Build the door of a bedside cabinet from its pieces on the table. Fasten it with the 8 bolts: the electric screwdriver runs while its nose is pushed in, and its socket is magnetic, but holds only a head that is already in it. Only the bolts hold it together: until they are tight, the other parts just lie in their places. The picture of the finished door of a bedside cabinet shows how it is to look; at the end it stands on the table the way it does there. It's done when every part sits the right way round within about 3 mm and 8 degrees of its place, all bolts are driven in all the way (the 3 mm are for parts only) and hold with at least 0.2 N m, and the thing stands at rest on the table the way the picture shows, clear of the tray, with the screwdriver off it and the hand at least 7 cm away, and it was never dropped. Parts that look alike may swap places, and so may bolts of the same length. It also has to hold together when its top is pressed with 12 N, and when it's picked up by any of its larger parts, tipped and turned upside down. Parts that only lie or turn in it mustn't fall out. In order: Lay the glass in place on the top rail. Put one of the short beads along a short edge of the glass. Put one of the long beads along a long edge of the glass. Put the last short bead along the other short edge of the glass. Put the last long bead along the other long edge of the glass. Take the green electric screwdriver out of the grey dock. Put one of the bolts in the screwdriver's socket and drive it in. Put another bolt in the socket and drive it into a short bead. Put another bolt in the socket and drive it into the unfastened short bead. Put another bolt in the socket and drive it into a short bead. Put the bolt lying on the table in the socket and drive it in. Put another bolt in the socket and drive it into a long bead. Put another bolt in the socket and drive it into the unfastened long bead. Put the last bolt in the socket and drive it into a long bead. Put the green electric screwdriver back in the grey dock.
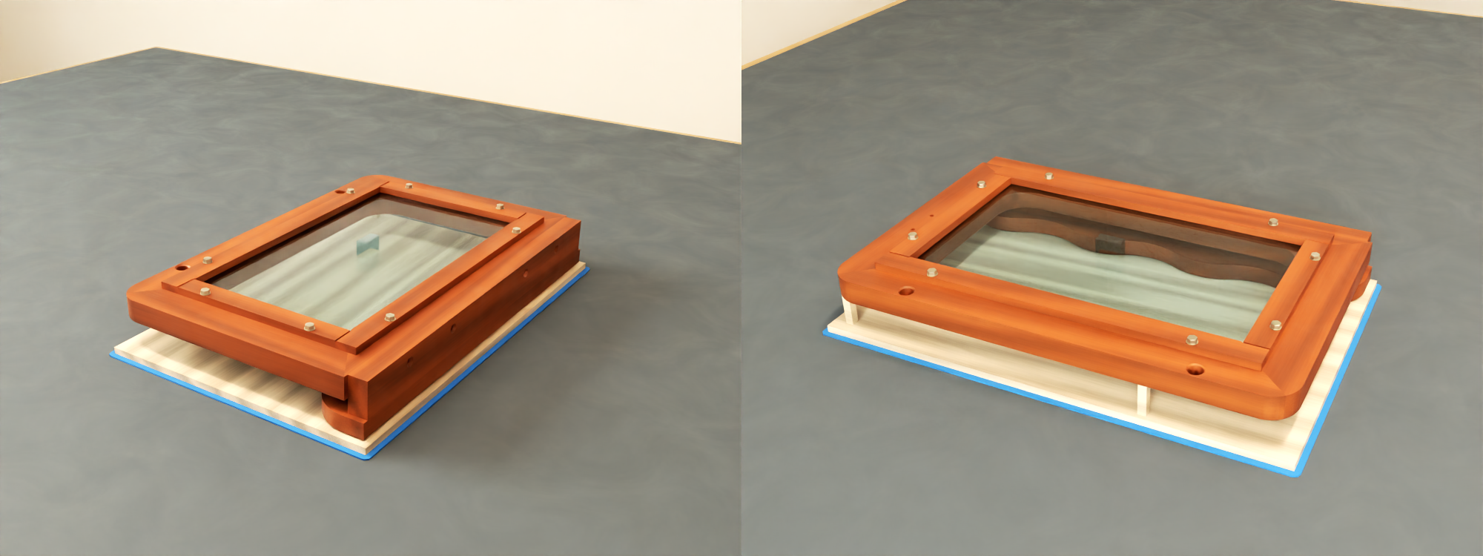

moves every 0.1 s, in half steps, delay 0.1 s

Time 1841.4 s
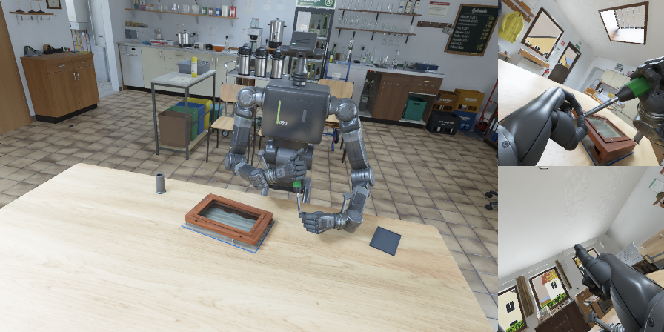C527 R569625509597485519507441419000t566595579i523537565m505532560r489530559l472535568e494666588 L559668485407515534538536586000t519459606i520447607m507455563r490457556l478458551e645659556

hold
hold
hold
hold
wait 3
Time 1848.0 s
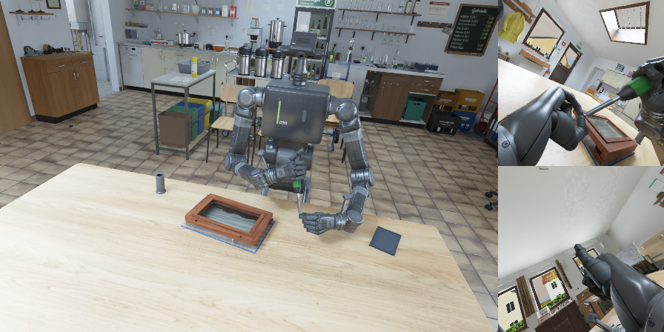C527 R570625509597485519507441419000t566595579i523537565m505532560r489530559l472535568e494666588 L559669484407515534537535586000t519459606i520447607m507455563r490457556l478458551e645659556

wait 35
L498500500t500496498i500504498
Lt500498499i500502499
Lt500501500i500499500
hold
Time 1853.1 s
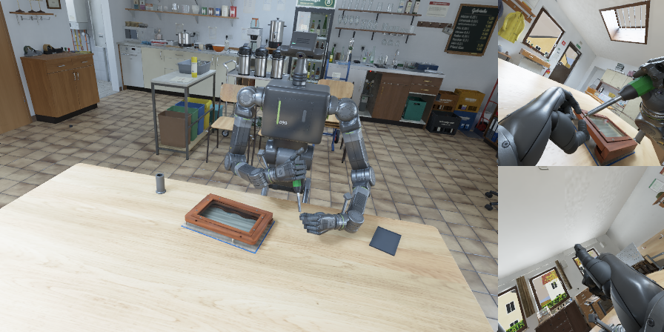C527 R568622510597485519507442419000t566595579i523537565m505532560r489530559l472535568e493666588 L562668483408519535539535585004t518467606i518439607m506457574r490459566l479461559e647658555

R448488472511500511500 L539480487494502476500
R425494451517500513500e418472464 L533480488494502474500
R414498438519500515500 L523484492496502478500
R406500431521500515500 L510492497497502488500
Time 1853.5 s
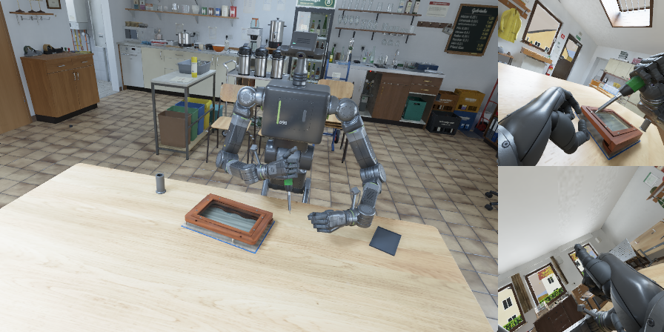C527 R555622500598491518512452413000t566595579i523537565m505532560r489530559l472535568e479661583 L569666481413534535546531583004t518467606i518439607m506457574r490459566l479461559e656652552

R407502429523500514500
R409504430525500512500
R410504432525500510500e439452460 L500498500
R412504434526500508500
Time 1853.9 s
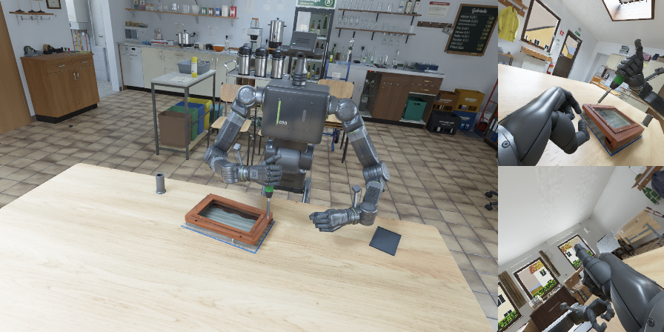C527 R539623488598495517515467407000t565595579i523536565m505532560r489530559l472535568e467653575 L569666481413535535546531583004t518467606i518439607m506457574r490459566l479461559e657651551

R416506436524500508500
R426512443522500506500
R437516454518500503500
R456522471512500501500
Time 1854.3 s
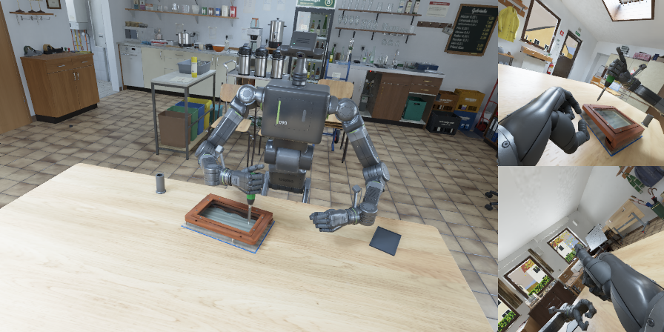C527 R525626477598495517516482403000t565595579i523536565m505532560r489530559l472535568e461646568 L569666481413535535546531583004t518467606i518439607m506457574r490459566l479461559e657651551

R473524484506500502500
R488522493502500502500
R496516498
R498512500
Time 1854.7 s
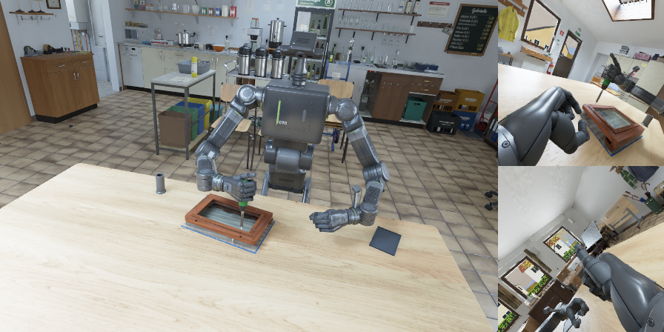C527 R521630475598494517516485402000t565595579i523536564m505532560r489530559l472535568e462646567 L569666481413535535546531583004t518467606i518439607m506457574r490459566l479461559e657651551

R498508500
hold
hold
hold
hold
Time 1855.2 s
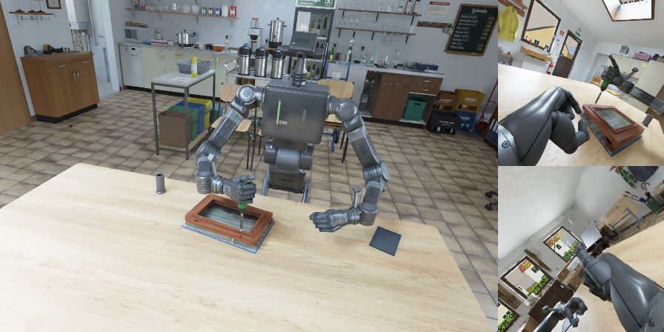C527 R521632474598494517516485402000t565595579i523536564m505532560r489530559l472535568e462646567 L569666481413535535546531583004t518467606i518439607m506457574r490459566l479461559e657651551

hold
hold
hold
hold
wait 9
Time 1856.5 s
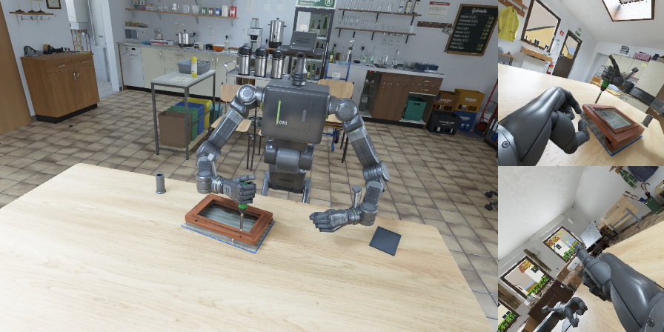C527 R521632474598494517516485402000t565595579i523536564m505532560r489530559l472535568e462646567 L569666481413535535546531583004t518467606i518439607m506457574r490459566l479461559e657651551

hold
hold
hold
hold
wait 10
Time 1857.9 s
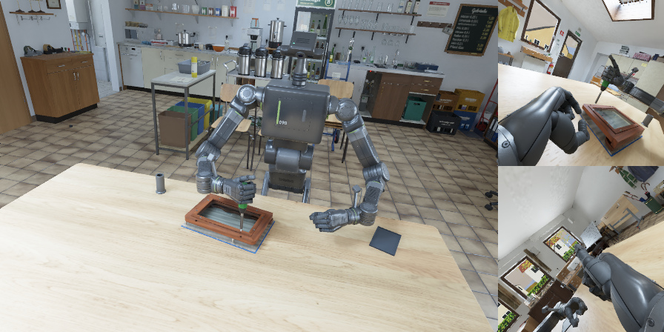C527 R521632474598494517516485402000t565595579i523536564m505532560r489530559l472535568e462646567 L569666481413535535546531583004t518467606i518439607m506457574r490459566l479461559e657651551

hold
hold
hold
hold
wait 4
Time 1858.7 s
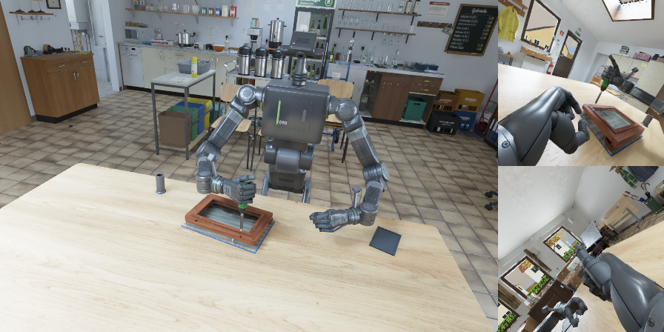C527 R521632474598494517516485402000t565595579i523536564m505532560r489530559l472535568e462646567 L569666481413535535546531583004t518467606i518439607m506457574r490459566l479461559e657651551

hold
hold
hold
hold
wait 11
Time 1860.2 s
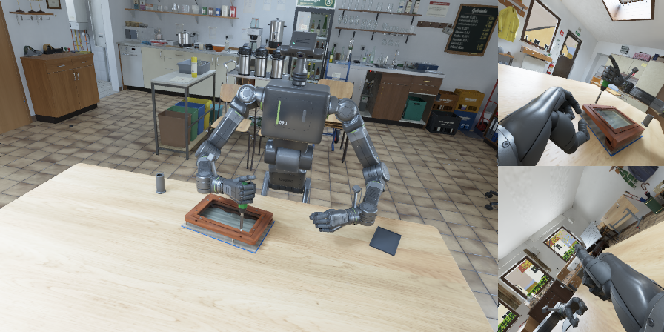C527 R521632474598494517516485402000t565595579i523536564m505532560r489530559l472535568e462646567 L569666481413535535546531583004t518467606i518439607m506457574r490459566l479461559e657651551

hold
hold
hold
hold
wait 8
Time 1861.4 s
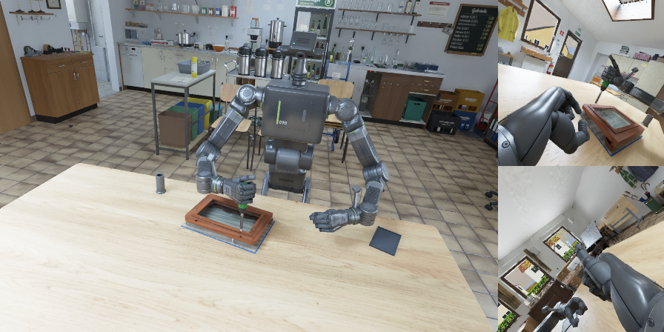C527 R521632474598494517516485402000t565595579i523536564m505532560r489530559l472535568e462646567 L569666481413535535546531583004t518467606i518439607m506457574r490459566l479461559e657651551

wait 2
R500498502 L502498502500500498500t500501500
R500500502 L514494503497498492500
R498504502 L532486502493498485500t500502500i500499500
L556478502490498477500e562452500
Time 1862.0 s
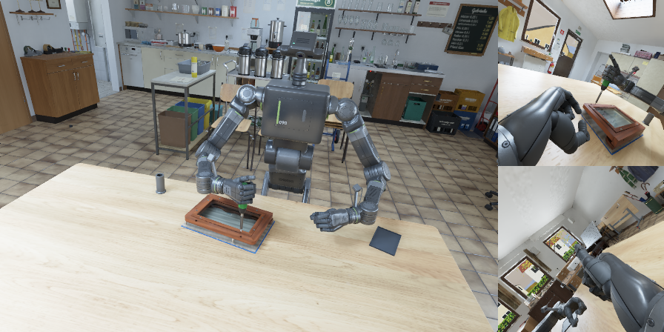C527 R521632474598494517516485402000t565595579i523536564m505532560r489530559l472535568e462647567 L571665481415539534547531583005t518468606i518438608m506457574r490459566l479461559e660649552

R500502504 L574474503490498473500t500502500i500498500
R500502504502500500500 L582472504488498469500
R500504502 L584470504486498467500i500498500
R500504502 L574472505488498469500
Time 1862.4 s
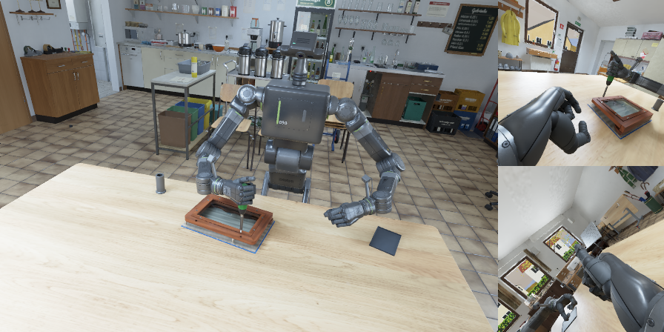C527 R521633474598494517515485402000t565595579i523536564m505532560r489530559l472535568e462647567 L587662481424558529551527581008t518470606i518436608m506457574r490459566l479461559e675636553

R500508502500500500500 L564476504490498473500t500501500
R500510502 L546482503493500479500
L534486502495500486500
R500508502502500498500 L518492501
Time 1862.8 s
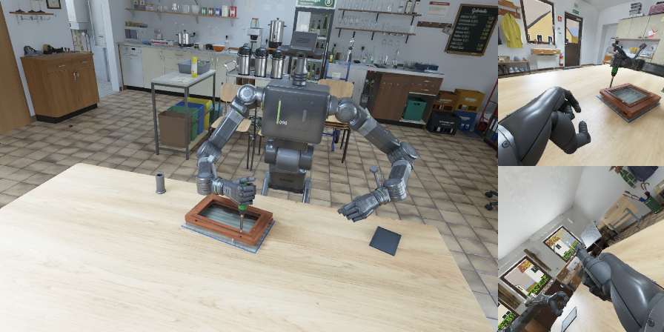C527 R521634475598495517516485402000t565595579i523536564m506532560r489530559l472535568e463647567 L597658481433570525554524580009t518470606i518436608m506457574r490459566l479461559e683626554

R502508504 Le508486499
R500508504502500496500 L498498500500500498500
R496498502
R496498502
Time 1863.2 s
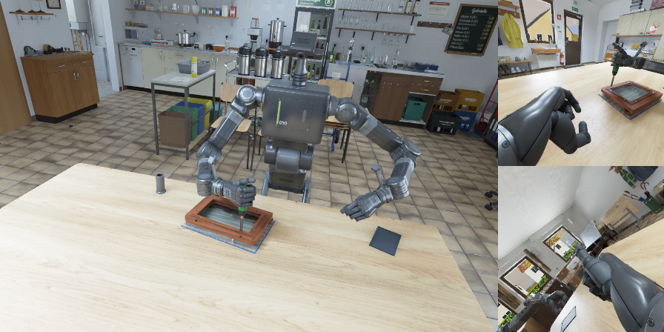C527 R521635475598494517516485402000t565595579i523536564m505532560r489530559l472535568e463648568 L598658481434571524555523581009t518470606i518436608m506457574r490459566l479461559e684623554

R498498500
R500498498
R502498498e498496498
R504498500
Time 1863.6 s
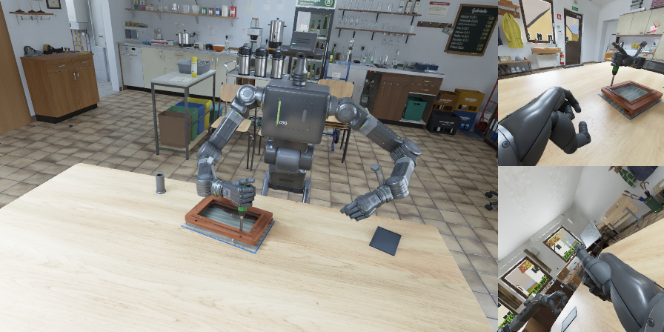C527 R521635474598494517516485402000t565595579i523536564m505532560r489530559l472535568e463647567 L598658481434571524555523581009t518470606i518436608m506457574r490459566l479461559e684623554

R504500504
R504500506
R501500508
R498498504
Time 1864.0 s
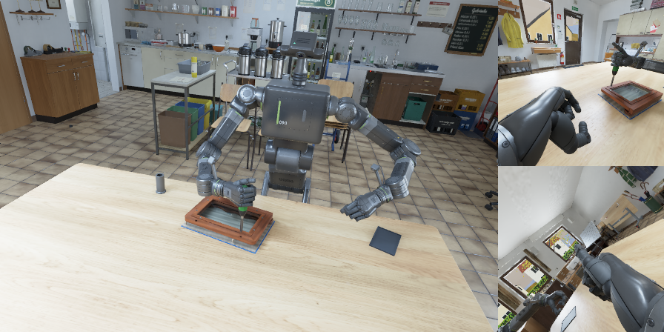C527 R521635475598495517516485402000t565595579i523536564m505532560r489530559l472535568e463647567 L598658481434571524555523580009t518470606i518436608m506457574r490459566l479461559e684623554

hold
R498496500
hold
hold
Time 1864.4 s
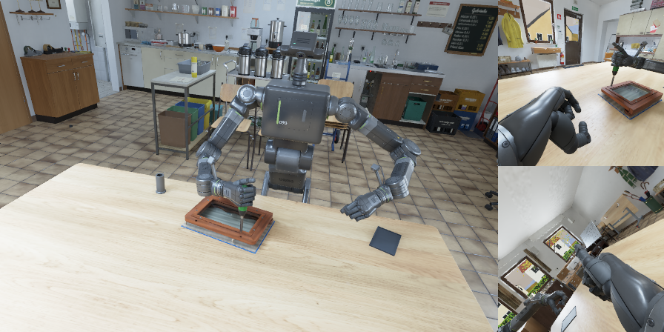C527 R521635475598494517516485402000t565595579i523536564m505532560r489530559l472535568e463647567 L598658481434571524555523581009t518470606i518436608m506457574r490459566l479461559e684623554

R500498502
hold
R500498502
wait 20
R500500502
R500502502
R500506502
R500508502
R500510502
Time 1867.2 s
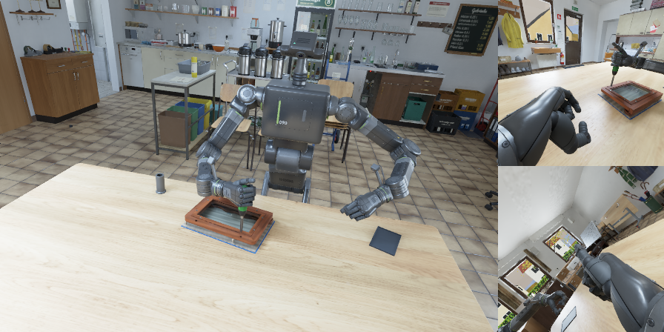C527 R521635475598494517516485402000t565595579i523536564m505532560r489530559l472535568e463647567 L598658481434571524555523580009t518470606i518436608m506457574r490459566l479461559e684623554

R498510500
R498510500
R498510500
hold
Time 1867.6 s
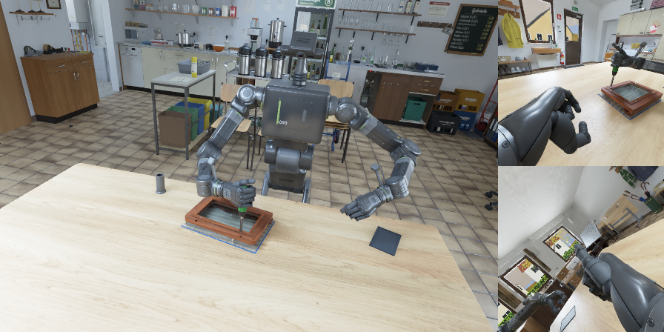C527 R521636475598495517516485402000t565595579i523536564m506532560r489530559l472535568e463647567 L598658482434571524555523580009t518470606i518436608m506457574r490459566l479461559e684623554

hold
hold
R500508500
hold
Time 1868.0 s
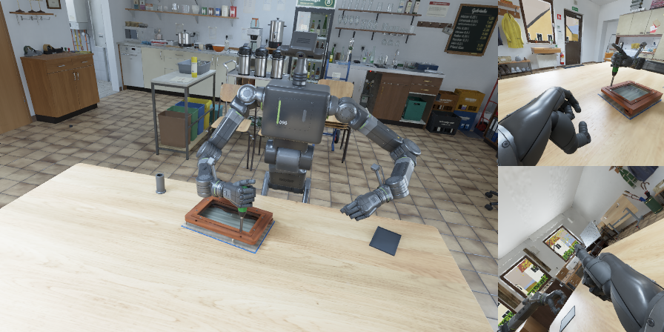C527 R521636475598495517516485402000t565595579i523536564m506532560r489530559l472535568e463647567 L598658482434571524555523580009t518470606i518436608m506457574r490459566l479461559e684623554

R498510500
hold
hold
R498508502
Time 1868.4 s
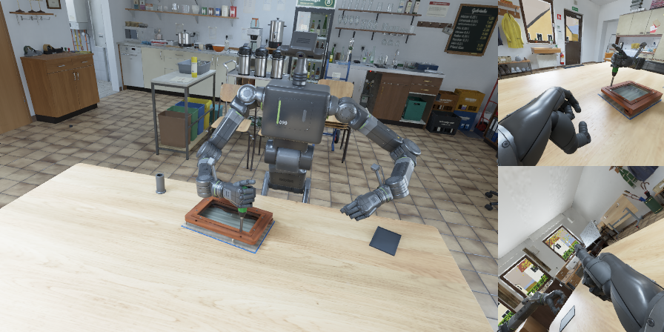C527 R521636475598495517516485402000t565595579i523536564m506532560r489530559l472535568e463647567 L598658482434571524555523580009t518470606i518436608m506457574r490459566l479461559e684623554

hold
hold
hold
R498510500
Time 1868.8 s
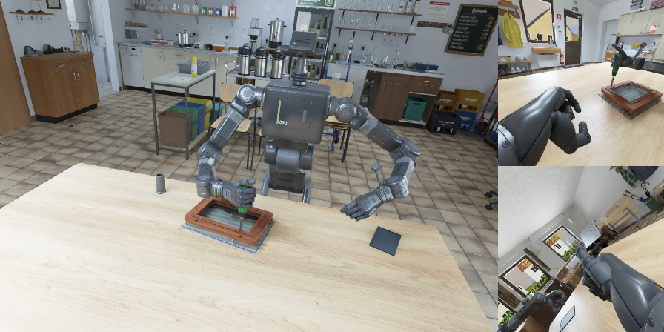C527 R521636475598495517516484402000t565595579i523536564m506532560r489530559l472535568e463647567 L598658482434571524555523580009t518470606i518436608m506457574r490459566l479461559e684623554

hold
hold
hold
hold
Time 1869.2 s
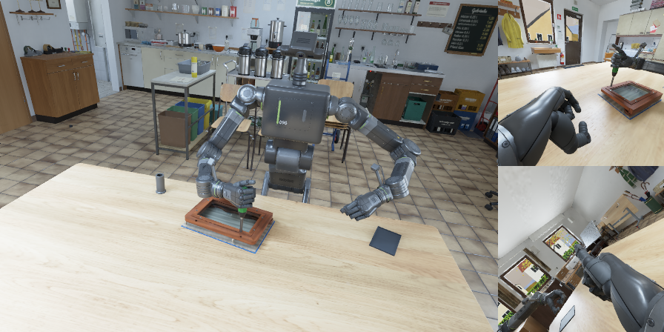C527 R521636475598495517516484402000t565595579i523536564m506532560r489530559l472535568e463647567 L598658482434571524555523580009t518470606i518436608m506457574r490459566l479461559e684623554

hold
R498510502
hold
hold
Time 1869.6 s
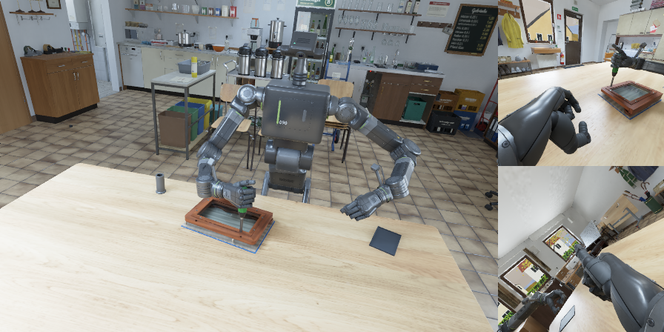C527 R521637475598495517516484402000t565595579i523536564m506532560r489530559l472535568e463648567 L598658482434571524555523580009t518470606i518436608m506457574r490459566l479461559e684623554

hold
hold
hold
hold
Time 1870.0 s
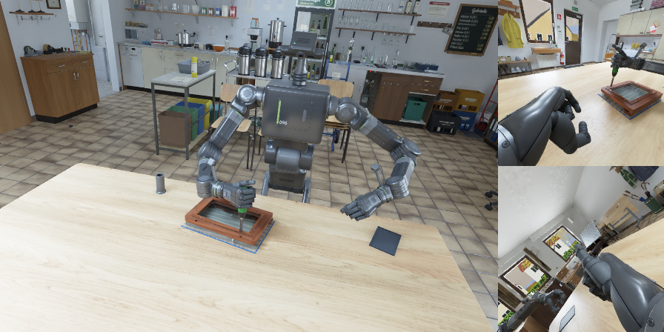C527 R521637475598495517516484403000t565595579i523536564m506532560r489530559l472535568e463648567 L598658482434571524555523580009t518470606i518436608m506457574r490459566l479461559e684623554

hold
hold
hold
hold
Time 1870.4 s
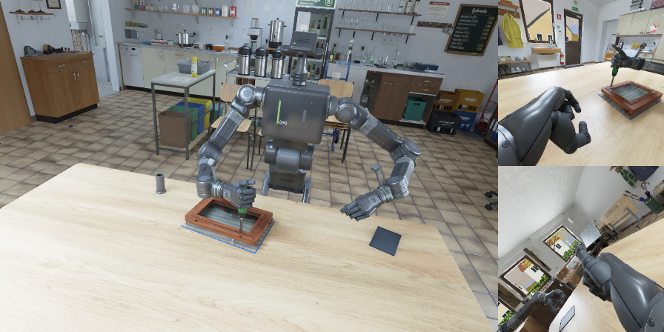C527 R521637475598495517516484403000t565595579i523536564m506532560r489530559l472535568e463648567 L598658482434571524555523580009t518470606i518436608m506457574r490459566l479461559e684623554

hold
hold
Ri499502496
Rr499503495
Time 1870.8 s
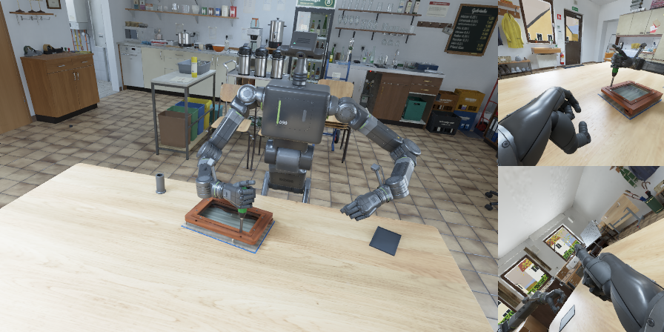C527 R521637475598495517516484403000t565595579i523536564m506532560r489530559l472535568e463647567 L598658481434571524555523580009t518470606i518436608m506457574r490459566l479461559e684623554

hold
hold
hold
hold
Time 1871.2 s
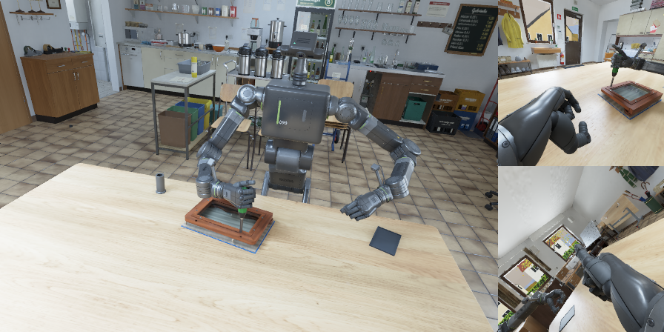C527 R521637475598495517516484403000t565595579i522536564m506532560r489530559l472535568e463648567 L598658482434571524555523580009t518470606i518436608m506457574r490459566l479461559e684623554

hold
hold
hold
hold
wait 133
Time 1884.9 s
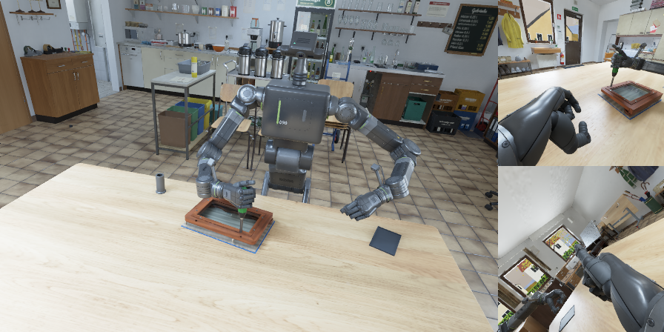C527 R521637475598495517516484403000t565595579i522536564m506532560r489530559l472535568e463648567 L598658482434571524555523580009t518470606i518436608m506457574r490459566l479461559e684623554

R498492502
R496474502502502496500
R477456514502506498500
R454442529500514500500i500502496
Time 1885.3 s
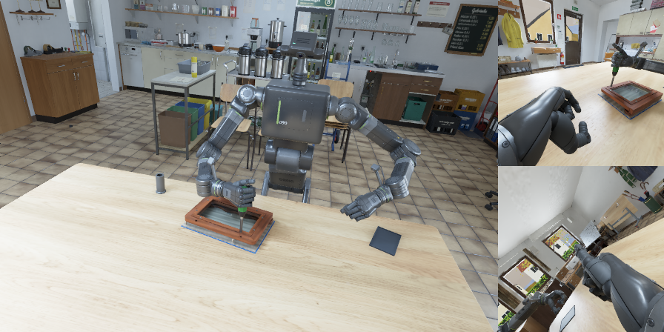C527 R520633475599494516515485402000t565595579i522536564m505532560r488530559l472535568e462647569 L598659481434571524555523581009t518470606i518436608m506457574r490459566l479461559e684623554

R429452547500522502500e439486576
R412464558500526500500
R403476568500528500500
R401482569500528500500
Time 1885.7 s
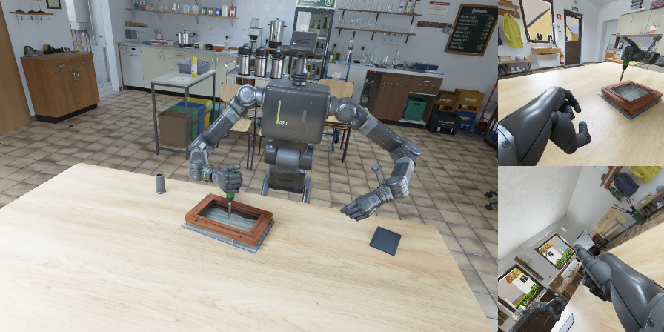C527 R505626484600495499499485401000t565595579i522536564m505532560r488530559l472535568e451645585 L598658481434571524555523580009t518470606i518436608m506457574r490459566l479461559e684623554

R403486570500528500500e464482612
R403490568500528500500
R405490568498528500500
R407488568498528500500
